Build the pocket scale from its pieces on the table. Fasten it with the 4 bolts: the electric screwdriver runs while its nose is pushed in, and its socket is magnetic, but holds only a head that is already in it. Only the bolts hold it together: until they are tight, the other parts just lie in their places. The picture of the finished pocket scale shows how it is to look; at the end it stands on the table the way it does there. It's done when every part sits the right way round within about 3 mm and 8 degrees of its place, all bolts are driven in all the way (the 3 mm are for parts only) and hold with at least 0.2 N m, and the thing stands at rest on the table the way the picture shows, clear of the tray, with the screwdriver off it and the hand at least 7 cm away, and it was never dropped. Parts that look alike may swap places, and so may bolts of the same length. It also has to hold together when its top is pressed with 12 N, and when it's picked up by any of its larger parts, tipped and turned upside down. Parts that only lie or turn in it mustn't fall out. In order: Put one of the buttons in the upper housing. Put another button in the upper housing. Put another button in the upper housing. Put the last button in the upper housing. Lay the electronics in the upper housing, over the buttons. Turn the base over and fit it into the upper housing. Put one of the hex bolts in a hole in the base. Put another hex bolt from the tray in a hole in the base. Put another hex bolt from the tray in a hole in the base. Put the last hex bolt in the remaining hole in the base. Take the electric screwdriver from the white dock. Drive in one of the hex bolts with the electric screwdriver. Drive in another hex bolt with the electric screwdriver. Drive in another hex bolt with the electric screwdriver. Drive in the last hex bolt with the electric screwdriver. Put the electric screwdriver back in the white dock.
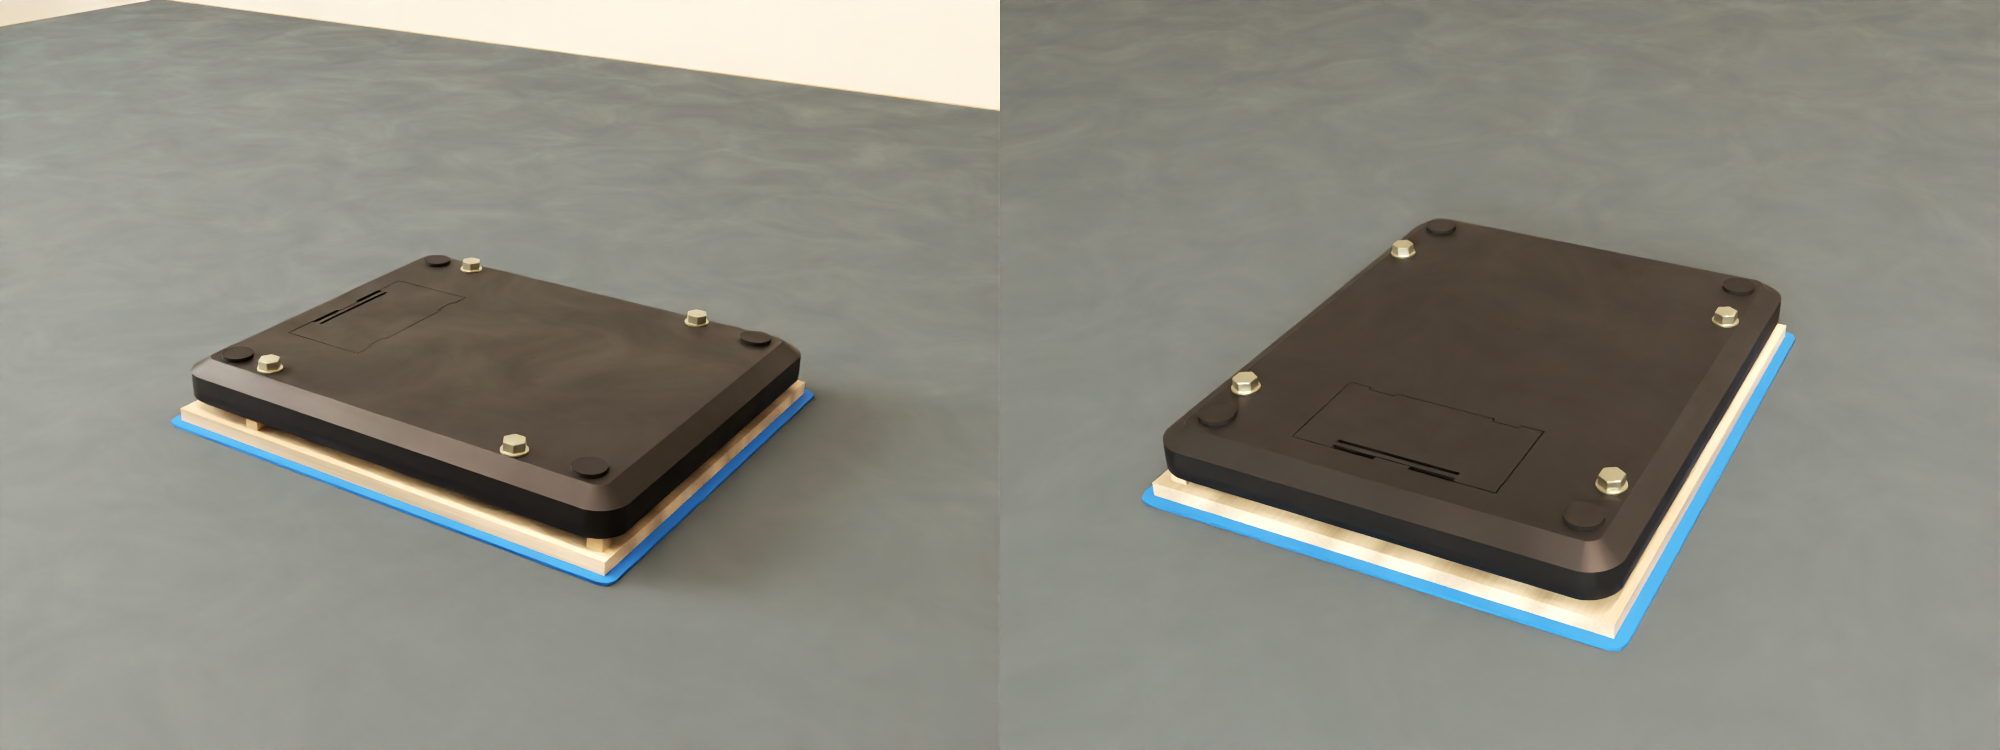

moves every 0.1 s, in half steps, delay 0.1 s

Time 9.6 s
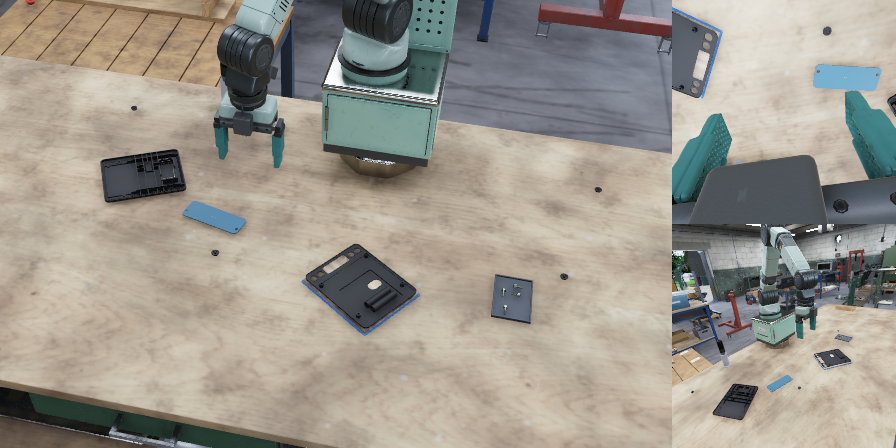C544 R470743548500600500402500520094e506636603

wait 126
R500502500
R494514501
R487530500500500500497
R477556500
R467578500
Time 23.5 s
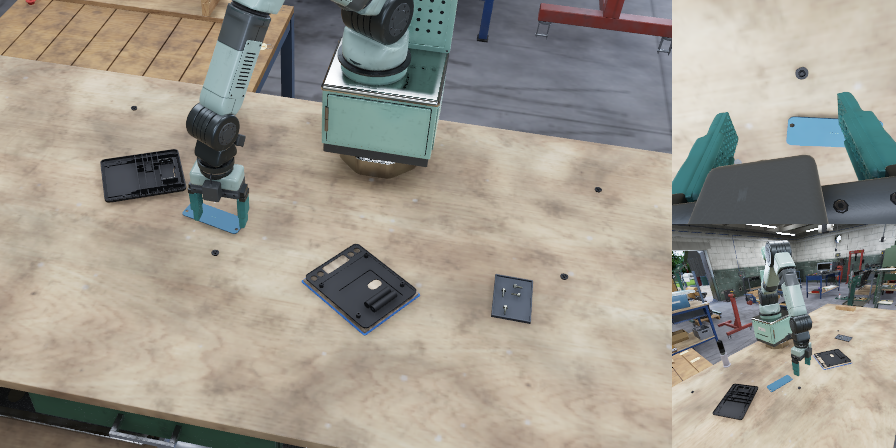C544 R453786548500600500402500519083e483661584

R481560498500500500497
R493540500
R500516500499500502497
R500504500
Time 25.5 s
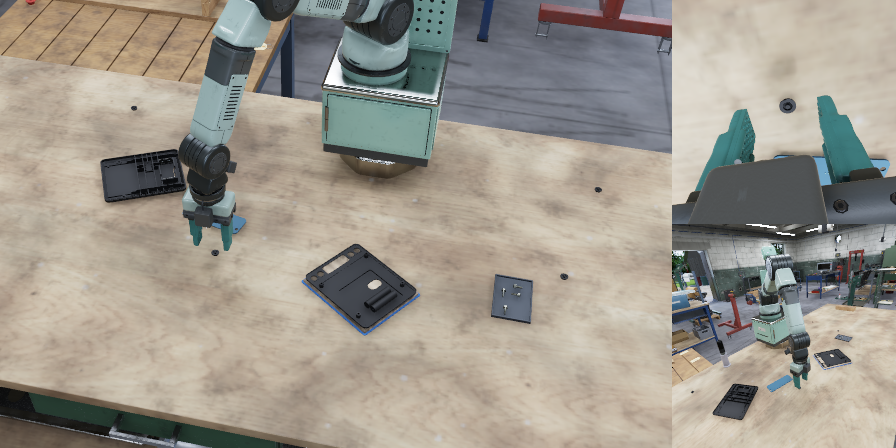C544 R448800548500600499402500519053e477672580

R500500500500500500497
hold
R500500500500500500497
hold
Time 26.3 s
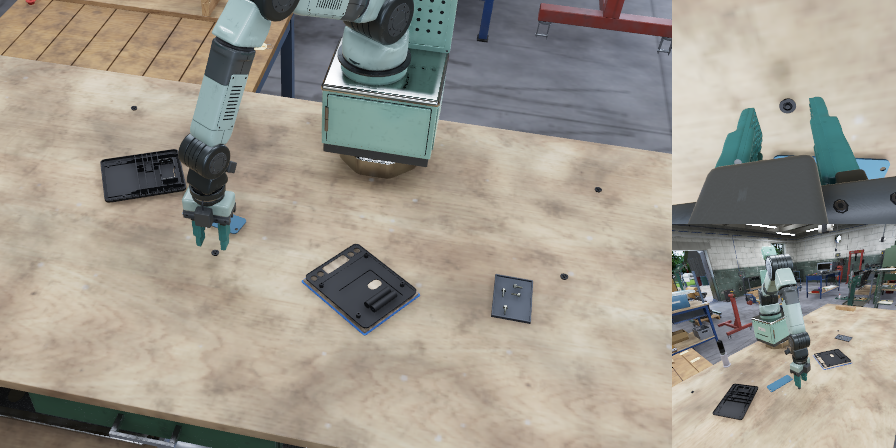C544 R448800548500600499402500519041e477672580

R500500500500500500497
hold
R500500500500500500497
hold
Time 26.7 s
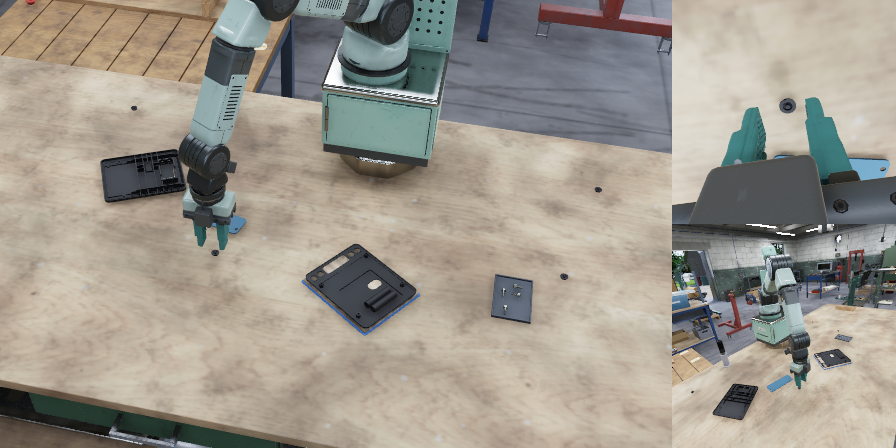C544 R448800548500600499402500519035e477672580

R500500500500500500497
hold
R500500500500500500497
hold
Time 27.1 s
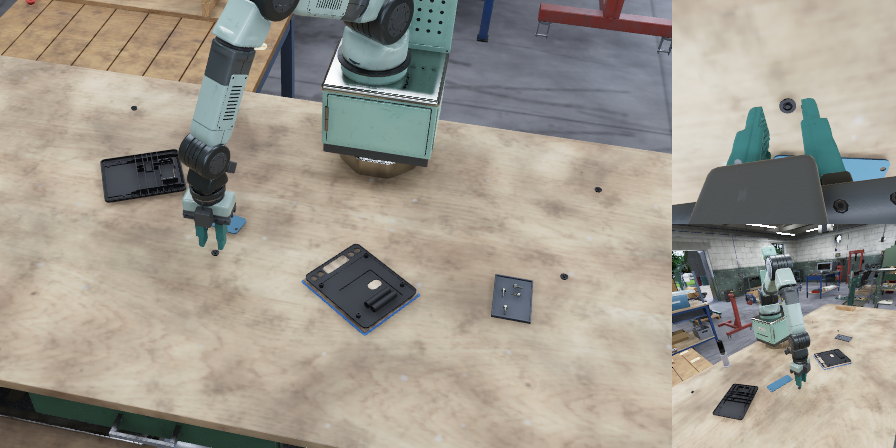C544 R448800548500600499402500519029e477672580

hold
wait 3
R500500500500504500503
R500502503500514500500
R499504504500524500500
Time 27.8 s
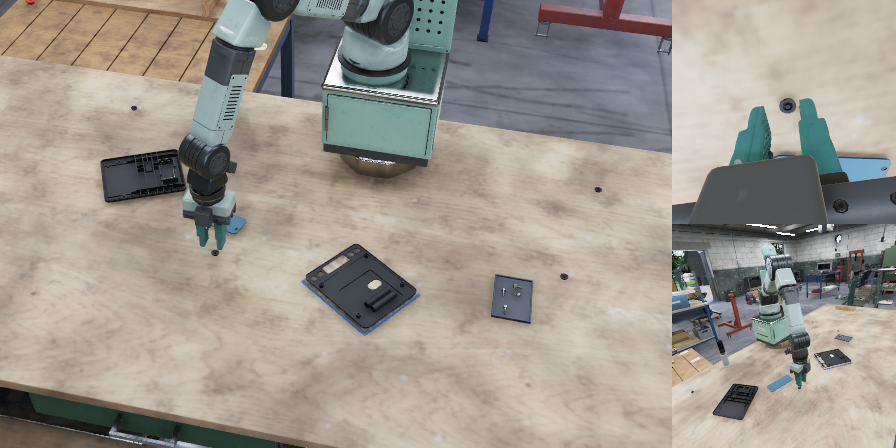C544 R448800548500600499402500522026e477672580

R499506504500532500497
R500506503500536500500
R502506504500536500500
R500508503500536500500
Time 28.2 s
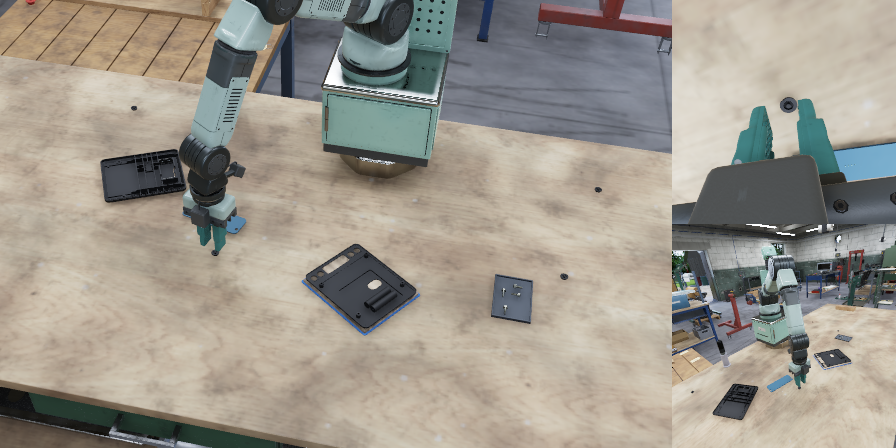C544 R448801548500600499409500542024e478673579

R500508503500538500500
R500508503500538500500
R500506503500538500500
R500506503500538500500
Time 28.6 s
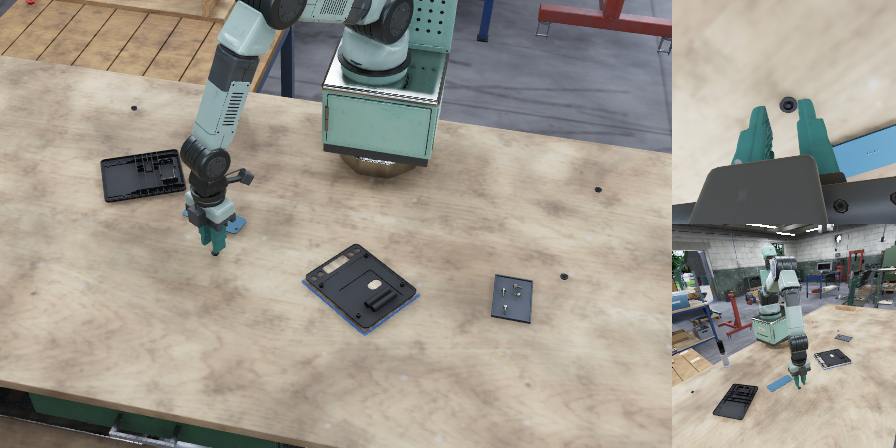C544 R448803549500600500424500565024e480674577

R500506503500538500500
R500508503500538500500
R500506503500536500500
R500506503500538500500
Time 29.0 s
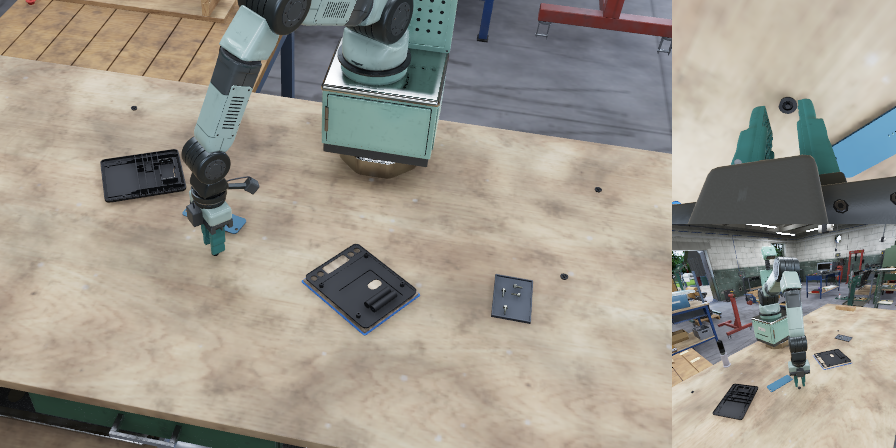C544 R448805550500600500448500585024e481675575

R500506503500538500500
R500508503500536500500
R500508503500538500500
R499508502500536500500
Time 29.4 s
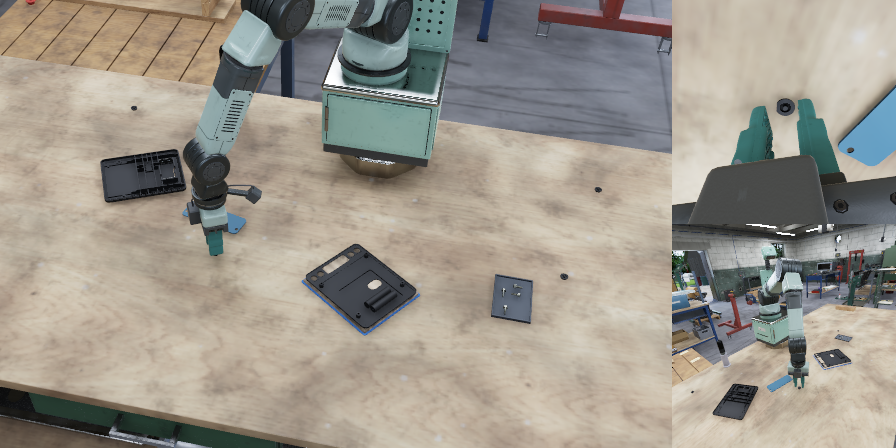C544 R448806550500600500473500596024e483676573

R499510502500532500500
R502512501500524500500
R502514501
R500514500
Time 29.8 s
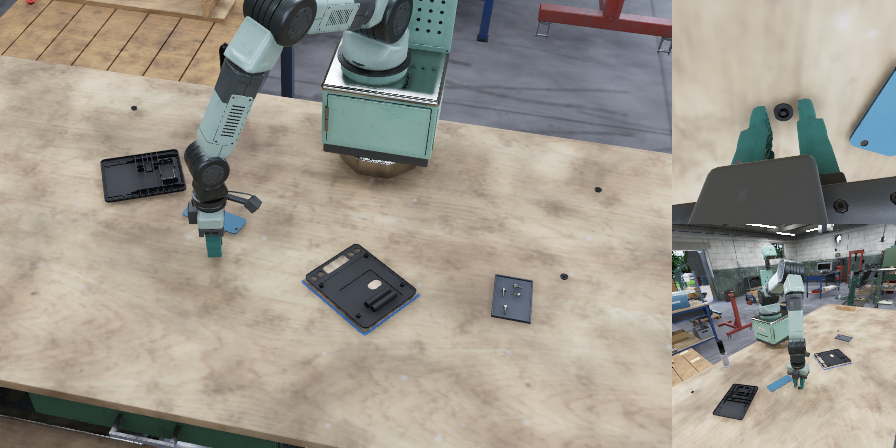C544 R448808551500600500494500600024e484678571

R500510500
R500506500
R500504500
R500504500
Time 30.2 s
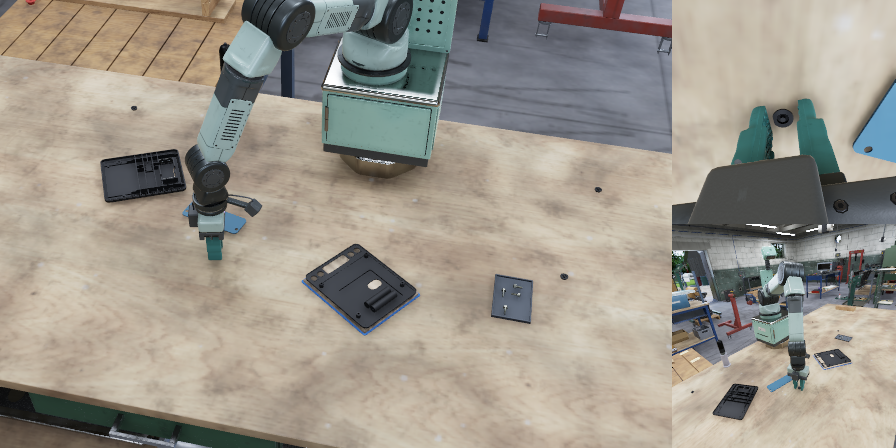C544 R448810551500600500494500600024e483680571

R500504500
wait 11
R500500500
R500496500
hold
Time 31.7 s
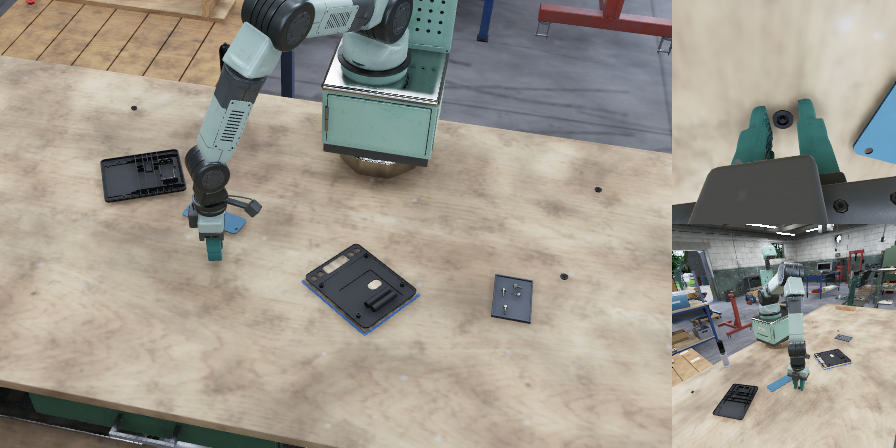C544 R448810551500600500494500600024e483680570

R500498500500500500497
hold
hold
hold
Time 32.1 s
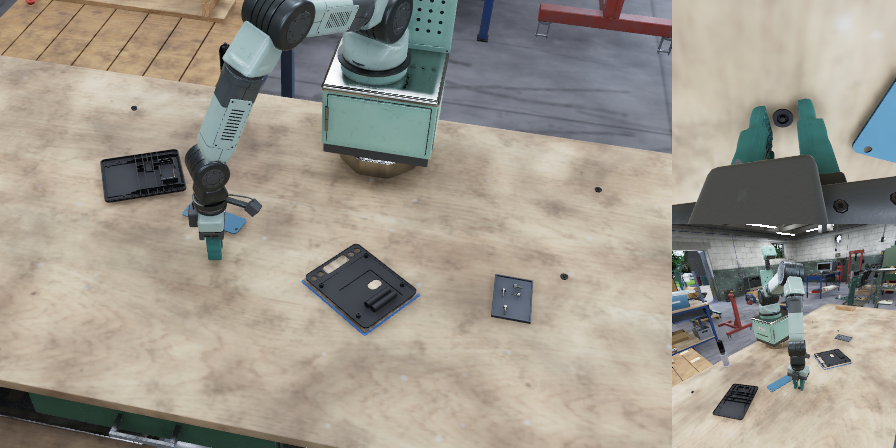C544 R448810551500600500494500600021e483680571

R500498500500500500497
hold
R500500500500500500497
hold
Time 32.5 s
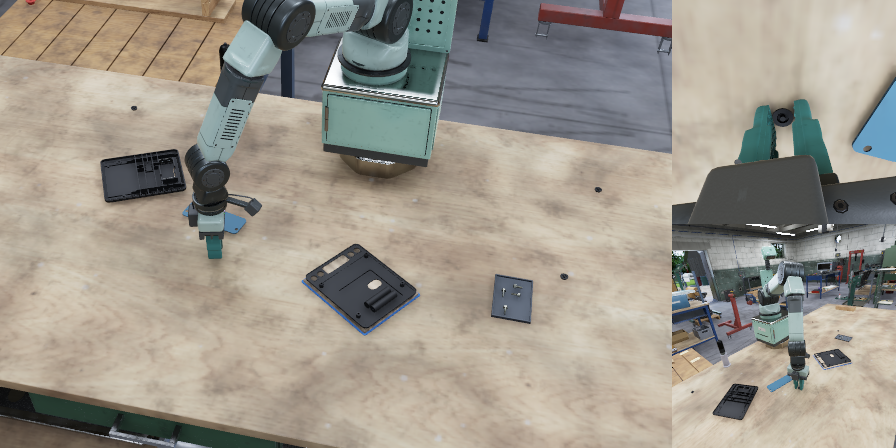C544 R448810551500600500494500600015e483680571

R500500500500500500497
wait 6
Re491498508
hold
hold
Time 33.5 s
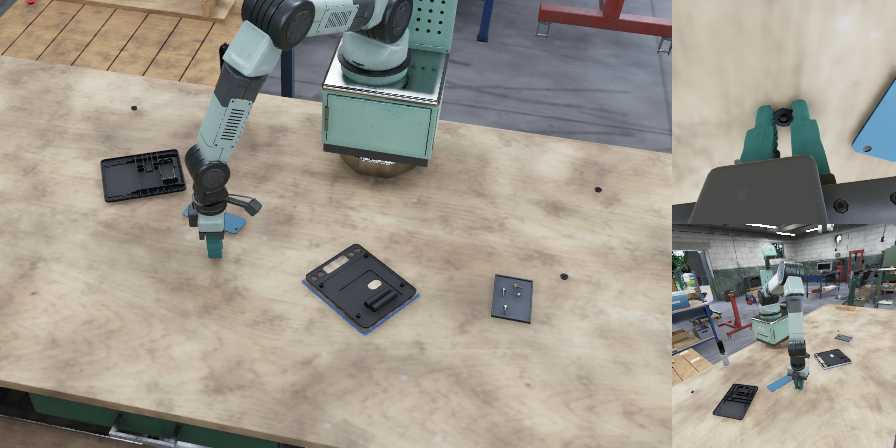C544 R448810551500600500494500600015e482680571

hold
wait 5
R500490500
R501476498
R515458494500494500500
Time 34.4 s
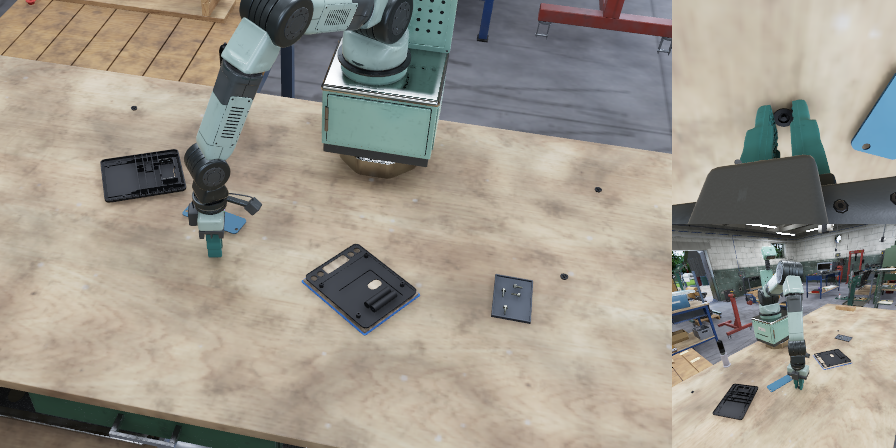C544 R448808551500600500494500600015e482679572

R535446487500488500500
R563454473500478500500
R587478465500468500500
R599494462500462500500
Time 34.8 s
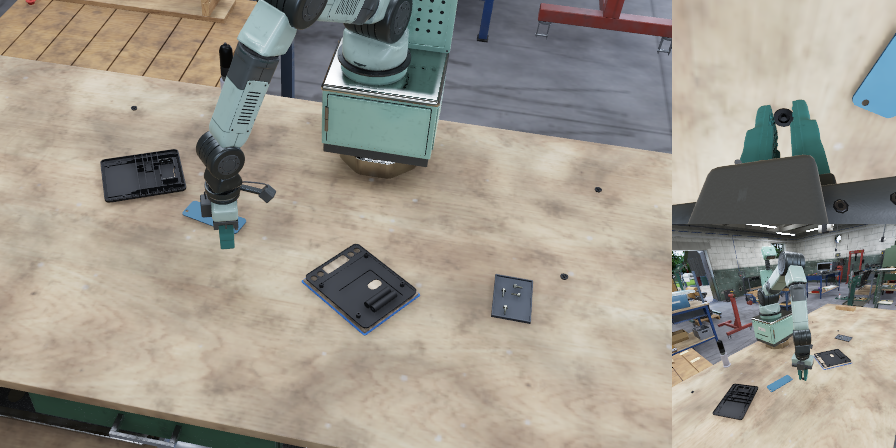C544 R458799547500600500482500598015e489670572

R595498467500462500500
R599500465500462500500
R601500463500462500500
R598498464501464498500
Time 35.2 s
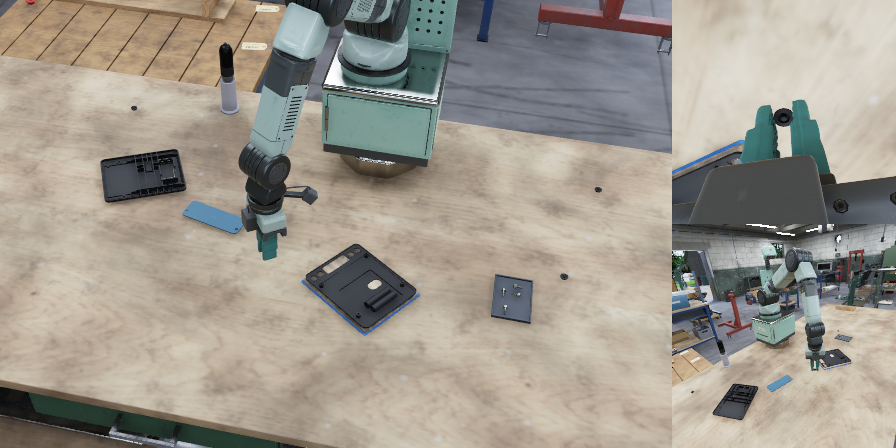C544 R479799539499600499455500589015e501667568

R595498464501464498500
R577506471500470500500
R560516478500478500500
R537526488500486500500
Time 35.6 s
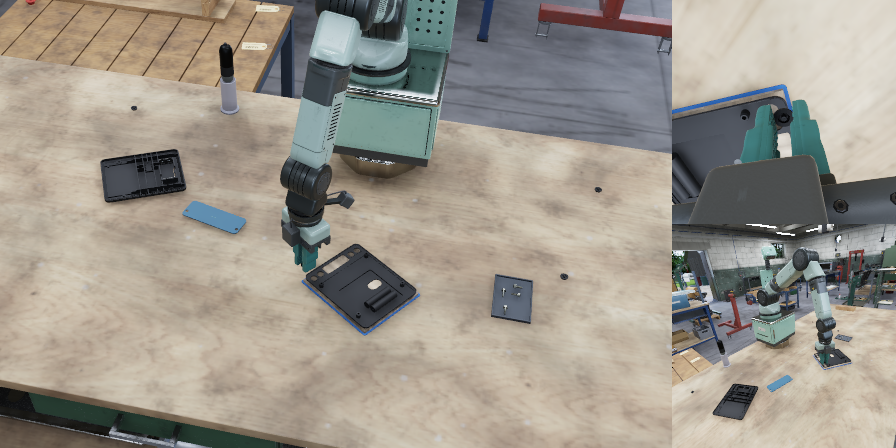C544 R498800532500600500435500576015e513667564

R514528495
R503520500
R500508500498500499500
hold
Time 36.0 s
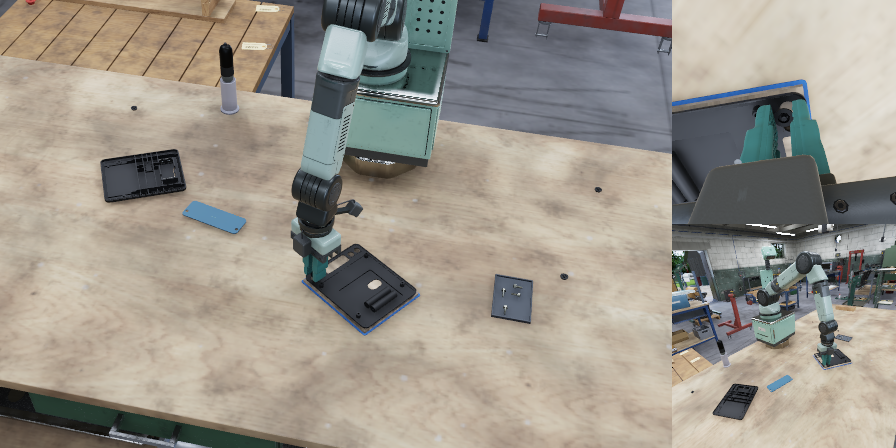C544 R501804531500600500432500573015e516671562

hold
hold
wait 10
R499502504
R498504506
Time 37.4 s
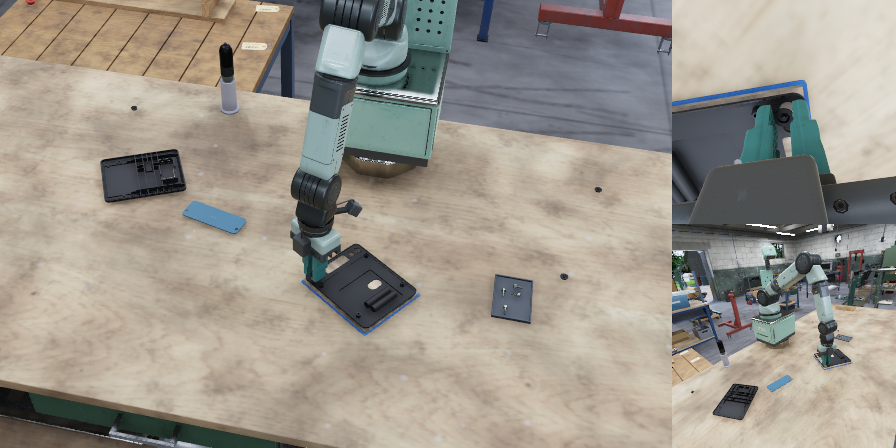C544 R501804531500600499432501573015e515671562

R499506504
R500508500
R500508500
R500506500
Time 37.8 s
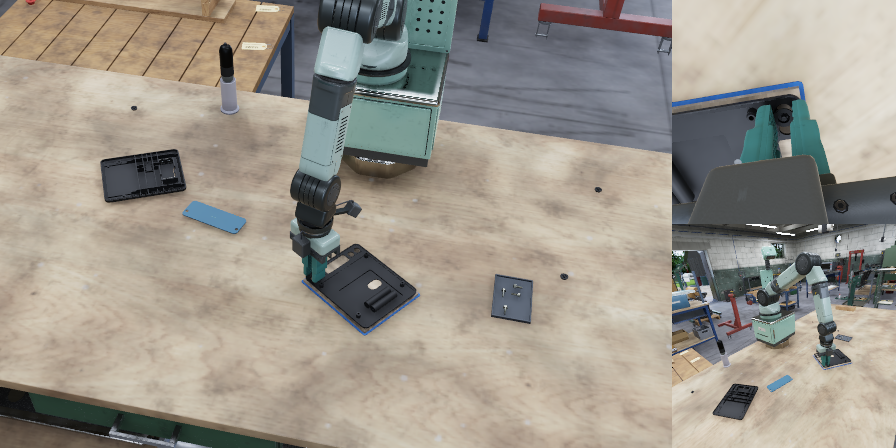C544 R501806532500600499432501573015e514672561

R500504500
R500504500500500500506
hold
hold
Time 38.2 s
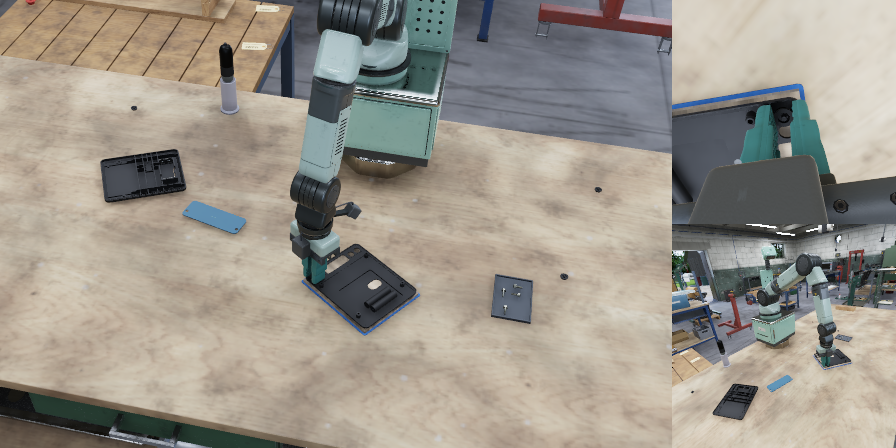C544 R501807532500600499432501573015e514672561

hold
hold
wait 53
R500492500
R501480498
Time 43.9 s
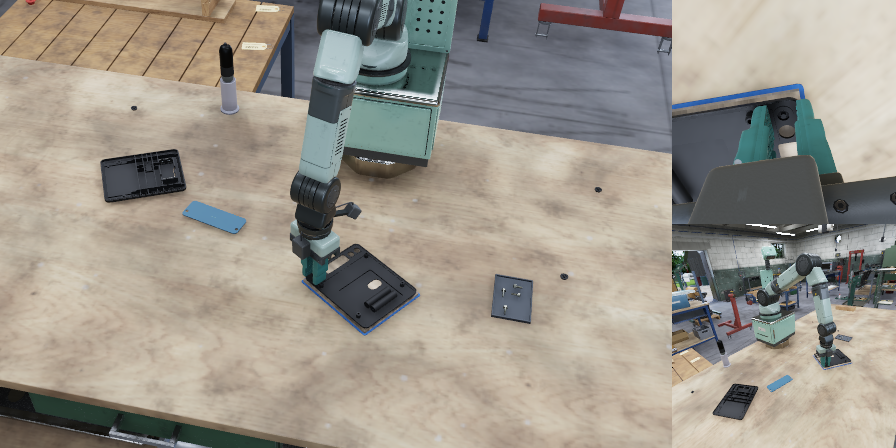C544 R501807532500600499432501573021e514673561

R517468500500498500505
R545462504500492500500
R572470504500488500500
R589486505502486501500
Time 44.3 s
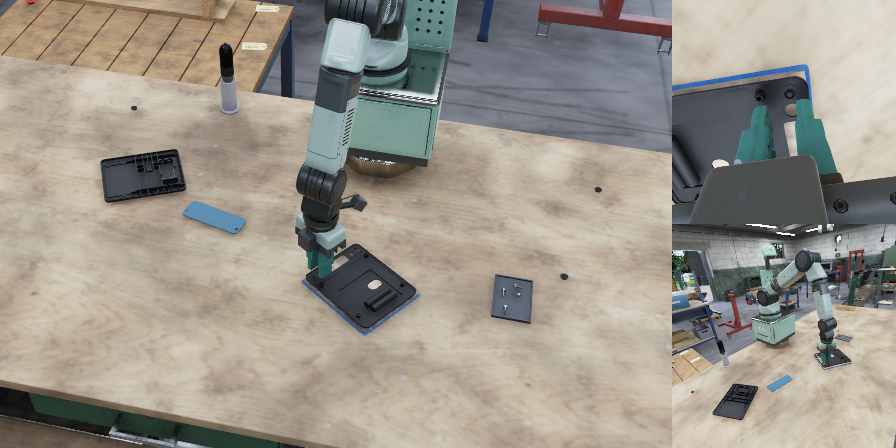C544 R505801533500600499430501571022e518667563

R598496504502484501500
R602498502500482500500
R603498503500484500500
R603498503500484500500
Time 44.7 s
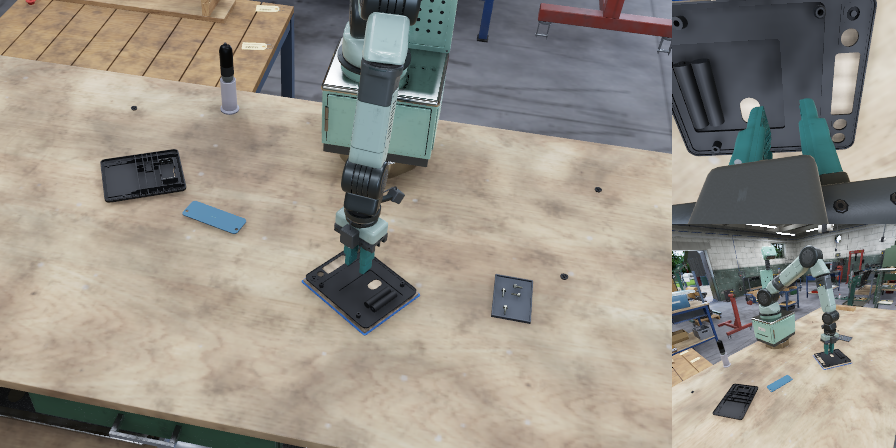C544 R525799533500600500422500563026e533664564

R606500503500484500500
R607500501500482500500
R607498501501482498500
R606498503500484497500
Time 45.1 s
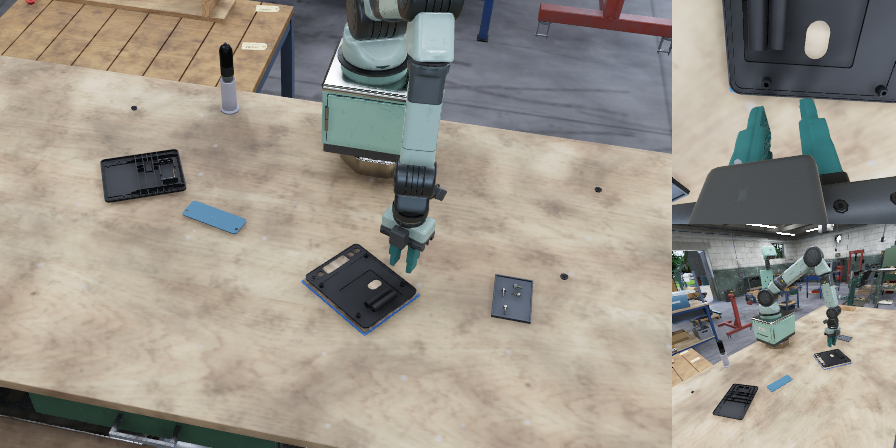C544 R548799534499600500415500553026e549665566

R603496503498484499500
R608496504500482500500
R608496504500482500500
R604500506500484500500
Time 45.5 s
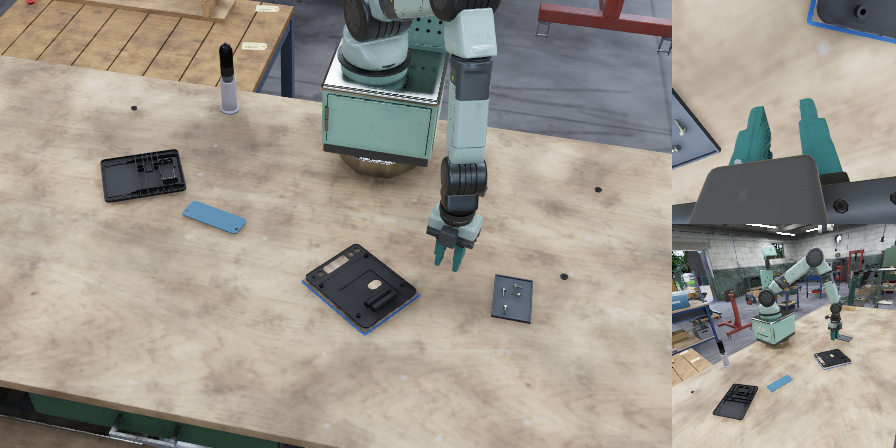C544 R571798535500600499409500541026e564666570

R606500505500484500500
R605500504500484500500
R604498506500482500500
R602496505500482500500
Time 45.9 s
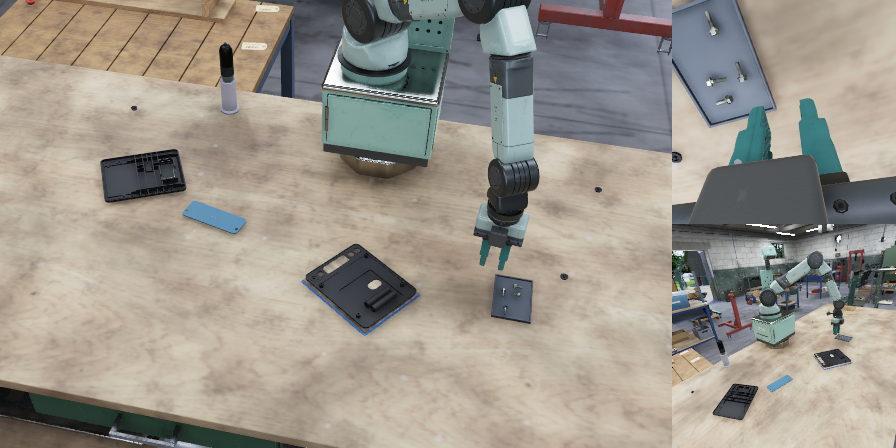C544 R594798536500600500405500530026e578670576

R600498503500484500500
R602498505500484497500
R601500506500484497500
R596502503500484500500
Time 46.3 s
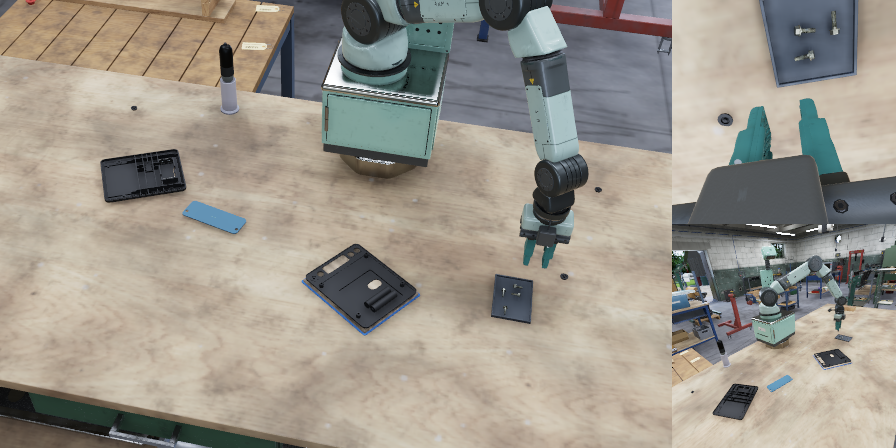C544 R615797537500600500402500518026e588675581

R573510503500488500500
R542518501
R516518499498498499500
R506510499
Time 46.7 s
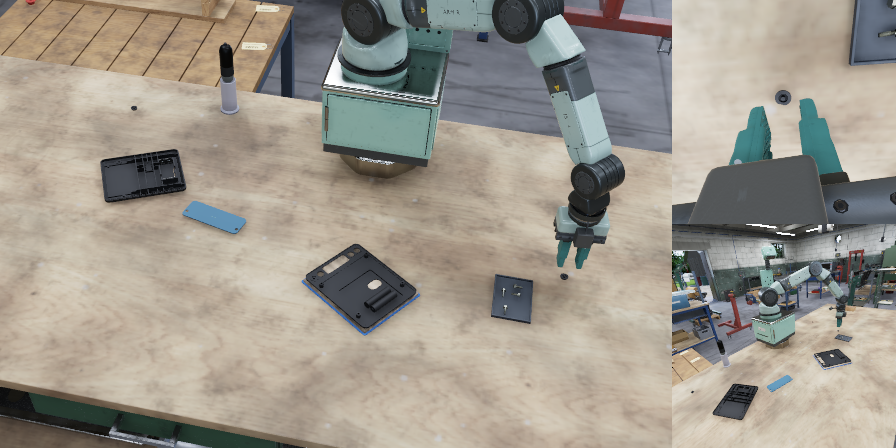C544 R631799537500600500400500510026e595683583

hold
hold
hold
hold
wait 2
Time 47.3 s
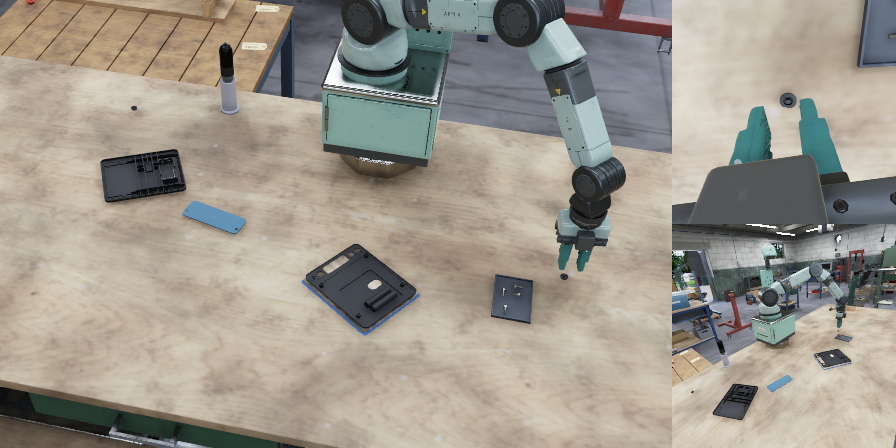C544 R632800537500600499400501509026e596684583

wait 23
R500500500500496500503
R500502500500488500500
R498504499500478500500
R498506499502470501497
R499508502500464500500
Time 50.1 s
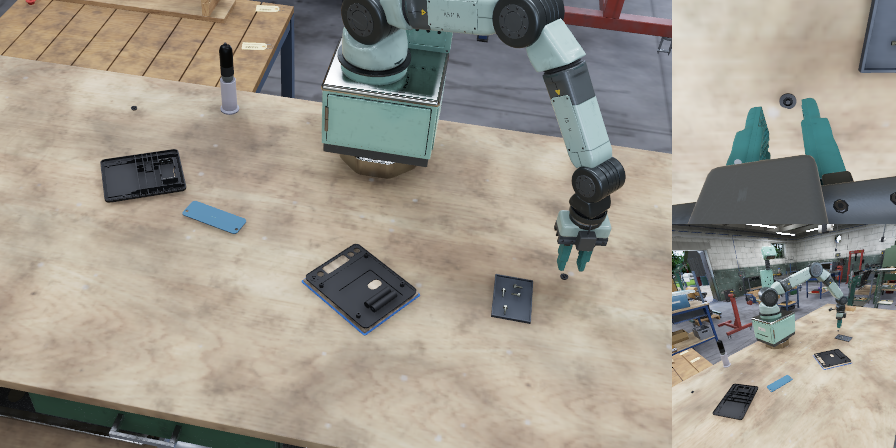C544 R632801537500600499400500501029e595684582

R500508503500462500500
R500508503500464500500
R499508502500464500500
R499508502500464500500
